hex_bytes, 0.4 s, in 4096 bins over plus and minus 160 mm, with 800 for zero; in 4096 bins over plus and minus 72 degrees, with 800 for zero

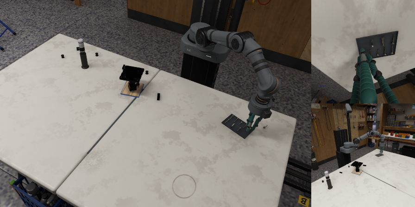R 531 1061 904, 0 100 0, -97 0 22, 22. Base. Camera 1098, 3 71 71, 100 -4 0

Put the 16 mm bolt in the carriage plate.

8097FF86D800800800D44800800800
